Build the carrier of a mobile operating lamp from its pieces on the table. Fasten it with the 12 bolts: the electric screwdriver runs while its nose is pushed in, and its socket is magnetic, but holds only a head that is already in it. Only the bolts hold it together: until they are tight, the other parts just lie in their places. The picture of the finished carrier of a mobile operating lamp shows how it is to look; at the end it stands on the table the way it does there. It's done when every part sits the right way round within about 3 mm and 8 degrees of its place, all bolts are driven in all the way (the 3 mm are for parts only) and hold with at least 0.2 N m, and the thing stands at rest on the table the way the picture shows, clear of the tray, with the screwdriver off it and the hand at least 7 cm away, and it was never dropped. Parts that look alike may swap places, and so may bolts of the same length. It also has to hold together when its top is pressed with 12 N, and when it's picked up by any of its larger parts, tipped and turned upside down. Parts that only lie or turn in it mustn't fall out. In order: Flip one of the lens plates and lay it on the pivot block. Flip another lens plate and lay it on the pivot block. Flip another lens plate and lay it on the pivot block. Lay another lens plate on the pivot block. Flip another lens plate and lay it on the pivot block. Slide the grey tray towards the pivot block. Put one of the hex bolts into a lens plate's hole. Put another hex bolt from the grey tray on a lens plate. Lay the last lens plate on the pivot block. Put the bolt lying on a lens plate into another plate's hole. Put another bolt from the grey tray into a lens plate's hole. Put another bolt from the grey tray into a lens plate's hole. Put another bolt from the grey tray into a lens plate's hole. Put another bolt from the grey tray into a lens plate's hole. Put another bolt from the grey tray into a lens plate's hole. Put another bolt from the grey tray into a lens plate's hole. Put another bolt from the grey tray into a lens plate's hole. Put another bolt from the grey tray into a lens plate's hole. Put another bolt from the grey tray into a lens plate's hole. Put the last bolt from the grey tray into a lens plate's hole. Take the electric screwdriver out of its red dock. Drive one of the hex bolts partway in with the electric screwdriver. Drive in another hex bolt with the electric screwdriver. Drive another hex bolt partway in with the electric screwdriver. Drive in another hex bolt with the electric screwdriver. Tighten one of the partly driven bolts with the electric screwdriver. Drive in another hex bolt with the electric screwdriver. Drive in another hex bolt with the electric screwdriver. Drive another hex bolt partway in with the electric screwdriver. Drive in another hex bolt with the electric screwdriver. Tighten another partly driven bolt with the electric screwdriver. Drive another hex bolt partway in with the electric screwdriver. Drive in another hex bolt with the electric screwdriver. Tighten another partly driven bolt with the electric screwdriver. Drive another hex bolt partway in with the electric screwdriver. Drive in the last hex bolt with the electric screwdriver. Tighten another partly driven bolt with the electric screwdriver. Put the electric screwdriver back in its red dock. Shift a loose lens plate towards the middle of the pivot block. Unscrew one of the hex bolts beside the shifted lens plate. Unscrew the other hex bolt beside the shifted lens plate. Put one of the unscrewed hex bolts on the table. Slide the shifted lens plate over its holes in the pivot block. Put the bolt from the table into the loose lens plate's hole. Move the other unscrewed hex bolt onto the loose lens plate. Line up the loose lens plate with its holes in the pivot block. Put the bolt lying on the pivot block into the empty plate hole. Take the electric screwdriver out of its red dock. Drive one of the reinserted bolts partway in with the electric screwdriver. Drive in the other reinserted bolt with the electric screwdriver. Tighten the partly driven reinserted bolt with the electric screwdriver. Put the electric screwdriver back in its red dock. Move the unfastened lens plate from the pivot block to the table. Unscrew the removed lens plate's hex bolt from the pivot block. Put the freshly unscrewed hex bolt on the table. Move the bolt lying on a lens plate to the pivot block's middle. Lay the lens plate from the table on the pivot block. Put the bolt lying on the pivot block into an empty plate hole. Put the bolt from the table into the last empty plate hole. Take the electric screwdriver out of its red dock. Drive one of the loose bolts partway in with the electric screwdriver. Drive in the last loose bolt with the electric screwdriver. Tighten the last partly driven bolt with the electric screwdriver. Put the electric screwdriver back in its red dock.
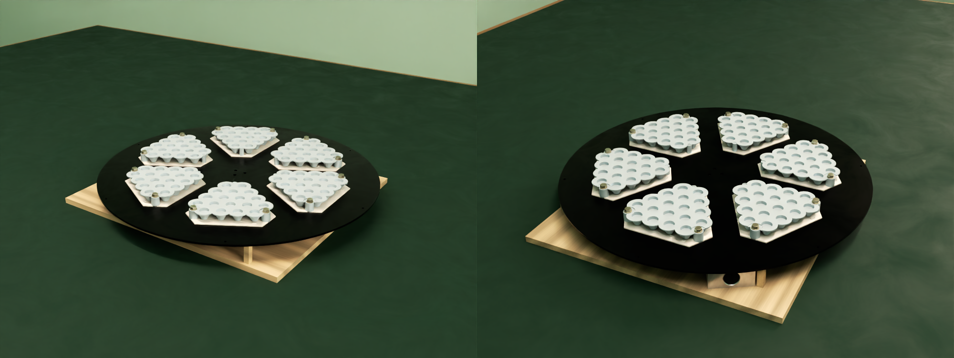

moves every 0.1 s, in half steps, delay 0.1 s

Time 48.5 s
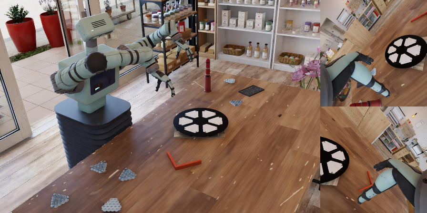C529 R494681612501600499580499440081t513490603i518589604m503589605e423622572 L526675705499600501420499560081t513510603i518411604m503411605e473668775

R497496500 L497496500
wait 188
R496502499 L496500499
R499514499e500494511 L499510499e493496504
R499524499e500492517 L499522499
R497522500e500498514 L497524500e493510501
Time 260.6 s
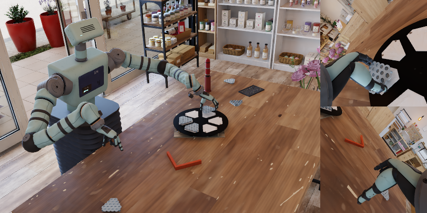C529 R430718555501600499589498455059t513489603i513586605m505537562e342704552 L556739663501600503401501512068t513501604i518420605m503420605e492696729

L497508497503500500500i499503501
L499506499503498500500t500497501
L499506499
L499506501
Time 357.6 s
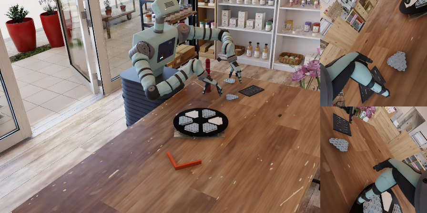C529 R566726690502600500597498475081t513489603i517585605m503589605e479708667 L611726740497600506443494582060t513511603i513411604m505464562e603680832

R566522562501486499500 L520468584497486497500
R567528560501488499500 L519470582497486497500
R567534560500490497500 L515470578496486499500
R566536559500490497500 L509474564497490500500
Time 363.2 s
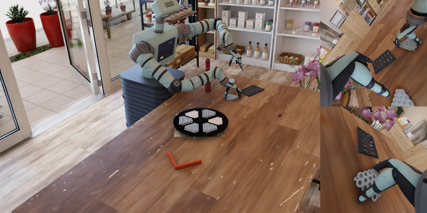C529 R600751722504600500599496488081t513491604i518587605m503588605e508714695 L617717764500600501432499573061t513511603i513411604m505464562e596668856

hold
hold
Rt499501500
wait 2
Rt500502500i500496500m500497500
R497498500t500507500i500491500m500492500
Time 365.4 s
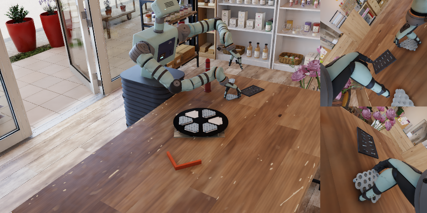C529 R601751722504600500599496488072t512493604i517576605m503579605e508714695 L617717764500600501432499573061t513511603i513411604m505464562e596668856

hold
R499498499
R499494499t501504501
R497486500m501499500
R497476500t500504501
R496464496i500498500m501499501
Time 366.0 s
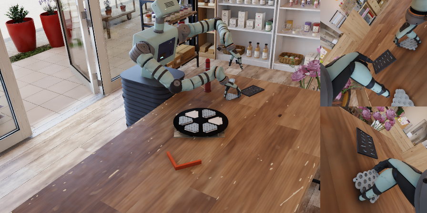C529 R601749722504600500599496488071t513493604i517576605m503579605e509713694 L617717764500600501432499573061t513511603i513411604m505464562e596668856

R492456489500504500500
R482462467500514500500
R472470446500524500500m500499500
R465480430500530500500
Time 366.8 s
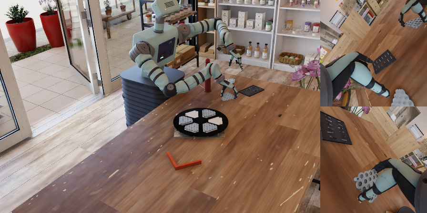C529 R589739697504600499588496453071t513494604i517576605m504579605e498715684 L617717764500600501432499573061t513511603i513411604m505464562e596668857

R457486413500536500500
R454486413499536501500
R451488416499536501500
R451492413500532500500
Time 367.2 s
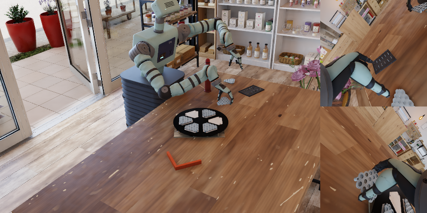C529 R580737678503600499572497431071t513494604i517576605m504579605e491715678 L617717764500600501432499573061t513511603i513411604m505464562e596668857

R454494410499528501500
R454496413499528501500t499503501e471490476
R456496415499526499500
R456496412499524499500
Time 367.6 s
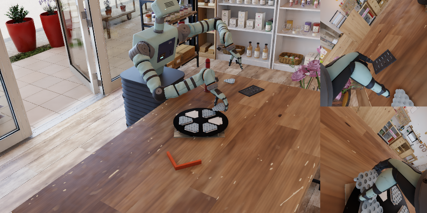C529 R571736658503600498556496417071t512494605i517575605m504579605e484714673 L617717764500600501432499573061t513511603i513411604m505464562e596668857

R457498416499522501500t500503501
R467498435499518501500t501502500m500499500
R499496504500500500500
Ri500499500
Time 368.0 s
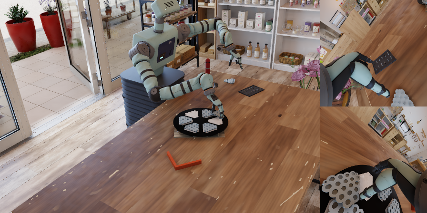C529 R566736647503600498547497412066t513498605i517574605m504578605e480713671 L617717764500600501432499573061t513511603i513411604m505464562e596668857

R506496514m500499500
Rt500501500i500498500m500499500
hold
Rm500499500
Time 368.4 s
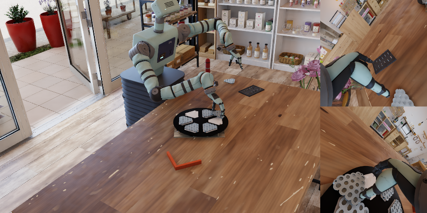C529 R567736649503600497548496412064t513499605i517572605m504577605e481713671 L617717764500600501432499573061t513511603i513411604m505464562e596668857

Rt500501500i500499500m500498500
hold
Rt500499500i500502501m500501500
R497496500t500494499i500510501m500508500
Rt500491498i501515499m500513500
Rt500492498m500512500
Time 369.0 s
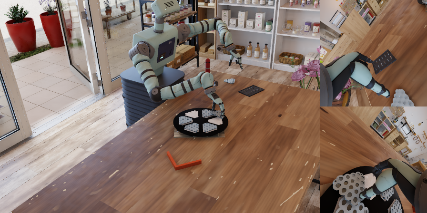C529 R566736649503600497548496413074t513495605i517581606m504583606e481713671 L617717764500600501432499573061t513511603i513411604m505464562e596668857

R499496501i500508498
hold
R499492501
R497486500t500499500i500501500
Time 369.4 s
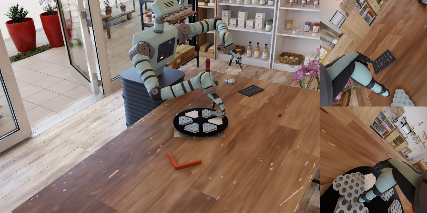C529 R567736649503600497548496413081t513490603i518589604m504590606e481713671 L617717764500600501432499573061t513511603i513411604m505464562e596668857

R499474499
R499466499
R493462501500496500500
R484462504500494500500
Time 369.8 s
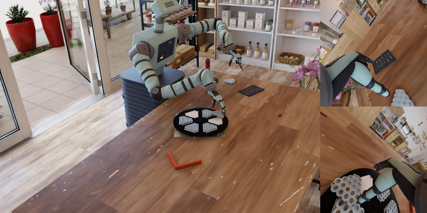C529 R566729648503600497549496413081t513489603i518589604m504590606e482711670 L617717764500600501432499573061t513511603i513411604m505464562e596668857

R470466512500486500500
R456472521500476500500
R447476526501470501500
R443480531501466501500e438496482
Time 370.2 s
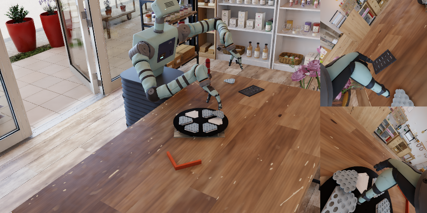C529 R558723653503600498563496422081t513489603i518589604m504590606e473712667 L617717764500600501432499573061t513511603i513411604m505464562e596668857

R439482532501464501500
R436478529503464503500
R436480526503466503500
R438484525501468501500
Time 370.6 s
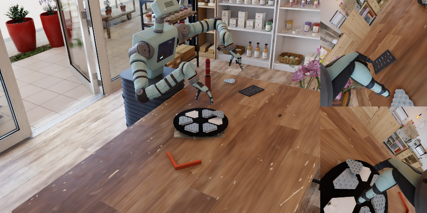C529 R544719659503600498581497442081t513489603i518589604m504590606e458710664 L617717764500600501432499573061t513511603i513411604m505464562e596668857

R450488521501474501500
R464490515501482501500
R482494510501490501500e487502501
R493496504
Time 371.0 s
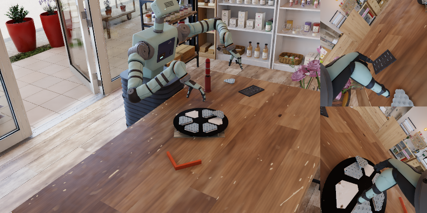C529 R536718662503600499589497454081t513489603i518589604m504590606e449709664 L616717764500600501432499573061t513511603i513411604m505464562e596668856

R497498503501500501500
R499498501
hold
hold
hold
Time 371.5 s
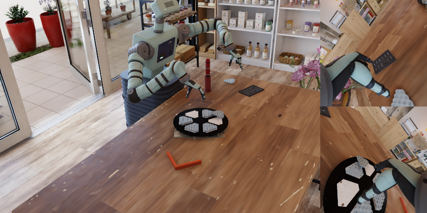C529 R535718663502600499589498454081t513489603i518589604m504590606e449709664 L617717764500600501432499573061t513511603i513411604m505464562e596668856

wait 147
R500498500500502500500
R507498499499506501500
R514502497497512503500
R525506497499520504500
R534512498497528506500
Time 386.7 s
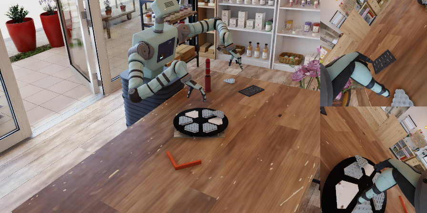C529 R538719662500600499586499448081t513489603i518589604m504590606e454709663 L617717764500600501432499573061t513511603i513411604m505464562e596668856

R538512496496532507500
R540512495496532507500
R541512493496532507500
R541514493493532507500
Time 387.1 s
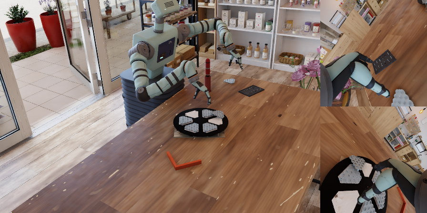C529 R547722660494600497570502429081t513489603i518589604m504590606e468707663 L617717764500600501432499573061t513511603i513411604m505464562e596668856

R542516495493534507500
R545520495496534507500
R550526496496532507500
R554534495493530507500
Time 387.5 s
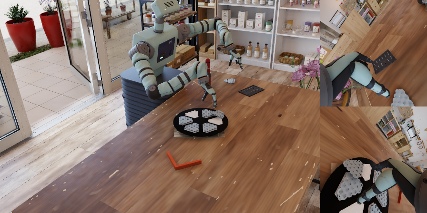C529 R558727659486599496549503413081t513489603i518589604m504590606e484707668 L617717764500600501432499573061t513511603i513411604m505464562e596668856

R555538491494530506500
R551538492496528504500
R537528495497520503500
R520516497497512500500
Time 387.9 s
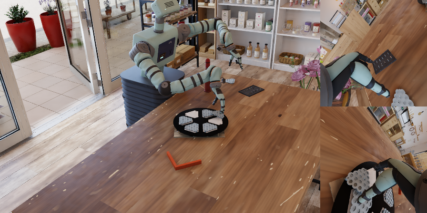C529 R571736657480598496529502404081t513489603i518589604m504590606e498705676 L617717764500600501432499573061t513511603i513411604m505464562e596668857

R506506500
hold
hold
R497498500500500500500
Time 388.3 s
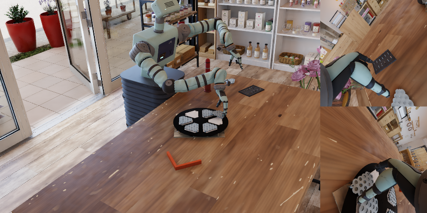C529 R572738656480598496525501403081t513489603i518589604m504590606e500705677 L617717764500600501432499573061t513511603i513411604m505464562e596667857

hold
hold
hold
hold
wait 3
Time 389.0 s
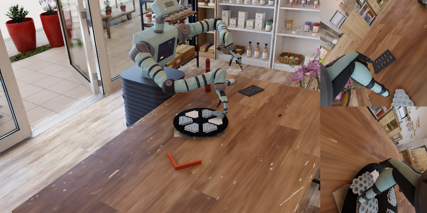C529 R573738656480598496525501403081t513490603i518589604m504589605e500705677 L617717764500600501432499573061t513511603i513411604m505464562e596668857

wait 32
Rt500501500i500499500m500499499
R496498501t500505501i500497501m500498500
R496500501t500516504i500490503m500494501
R497502503t500501500i500499500m500498500
R499504504
R499506504
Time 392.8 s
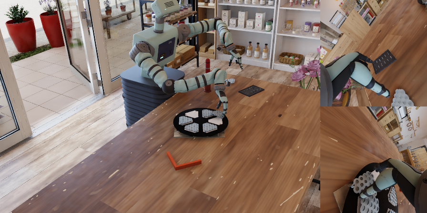C529 R573739657480598496525501403078t513495605i518583606m504586605e500705677 L617717764500600501432499573061t513511603i513411604m505464562e596668857

R499506504m500501500
R499504504501500499500
R497504503
R496504501t500499500
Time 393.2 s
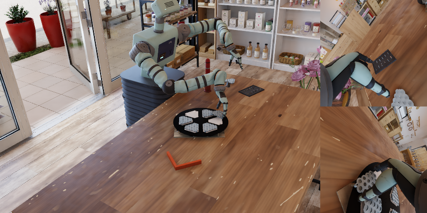C529 R573741658480598496525502403080t513492604i517583606m504587605e500706677 L617717764500600501432499573061t513511603i513411604m505464562e596668857

R494506500
R494506500
R494504500
R494504500
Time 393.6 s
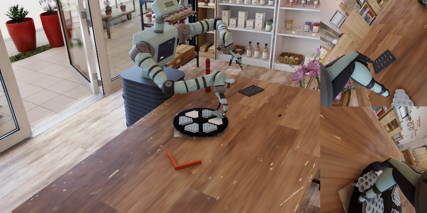C529 R572743657480598496525502403081t513492604i517583606m504587605e499707677 L617717764500600501432499573061t513511603i513411604m505464562e596668857

R494506500
R494506500
R494504500
R494504500
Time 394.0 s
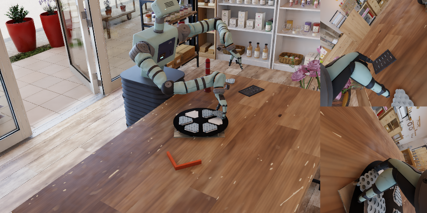C529 R572744657480598496526502403081t513492604i517584606m504587605e498707677 L617717764500600501432499573061t513511603i513411604m505464562e596668857

R497496500i500504499
Ri500505499
hold
Ri500502499
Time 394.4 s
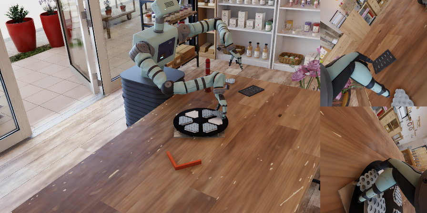C529 R572744657480598496525502403081t513492604i517586605m504587605e498707677 L617717764500600501432499573061t513511603i513411604m505464562e596668857

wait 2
Ri501503499
Rt500503501i501503499m500499500
R497498503t500508501i500496500m500494500
R497500503t500513501i500490500m500488500
Rt500511500m500488500
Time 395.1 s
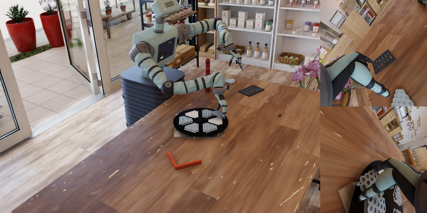C529 R572744657480598496525501403072t513498605i518583606m504582605e498708677 L617717764500600501432499573061t513511603i513411604m505464562e596668857

R497500500t500498500i500503499m500501500
Rt500501501i500502500m500501500
Rt500503501
Ri500498501m500498500
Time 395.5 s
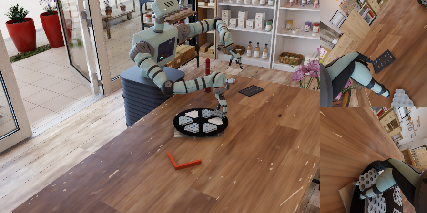C529 R572744658480598496526501403072t513499605i517584606m503582605e498707677 L617717764500600501432499573061t513511603i513411604m505464562e596668857

Rm500497500
hold
hold
hold
Rt499503500
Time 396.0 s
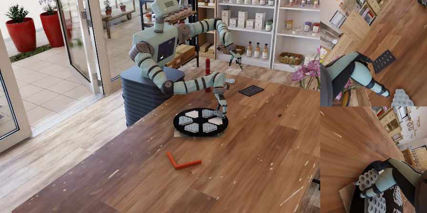C529 R572744658480598496526501403071t513499605i517583606m503582605e498707677 L617717764500600501432499573061t513511603i513411604m505464562e596668857

hold
hold
Rt500502500i501499500m500498500
R497498500t500501500i501500500
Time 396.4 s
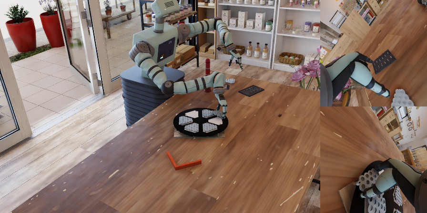C529 R572744658480598496526501403070t513500605i517583606m503582605e498707677 L617717764500600501432499573061t513511603i513411604m505464562e596668857

R497496500
R497494500
R497492500i500499500
R499488499
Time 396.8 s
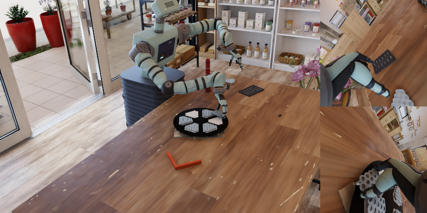C529 R572744657480598496525502403070t513499605i518583606m503581605e498707677 L617717764500600501432499573061t513511603i513411604m505464562e596668857

R496486496500500497500
R493486490500500494500
R490488482499500490500
R485490473499502487500
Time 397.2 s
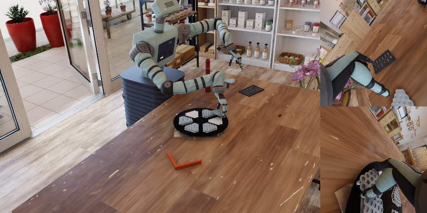C529 R571742655484599496525500403070t513499605i518583606m503581605e496707675 L617717764500600501432499573061t513511603i513411604m505464562e596668857

R482492470500502486500
R482494470497500486500
R483492469497500486500
R485492470499500487500
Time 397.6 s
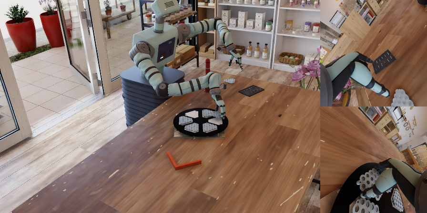C529 R568740648495600495525496403070t513499605i518583606m503581605e489707671 L617717764500600501432499573061t513511603i513411604m505464562e596668857

R486494474500500489500
R490496482500500492500
R493496490500500494500
R496496496
